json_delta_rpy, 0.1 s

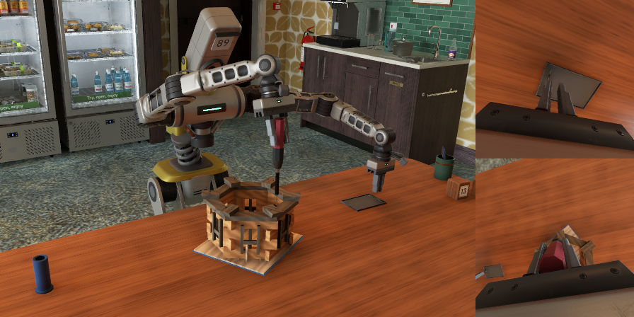R 598 -51 391, 30 1 -95, 0 -100 -1, 30. L 439 539 58, 0 -4 -100, 10 -99 4, 12. Base. Camera 1688 -857 827, -80 49 -34, 52 85 1

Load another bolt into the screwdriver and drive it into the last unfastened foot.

{"right": {"position": {"x": 0.1, "y": -0.4, "z": -1.5}, "grip": 0.00}, "left": {"position": {"x": 0.1, "y": 3.5, "z": -8.6}, "rotation": {"roll": 0.7, "pitch": 0.1, "yaw": 1.3}}}
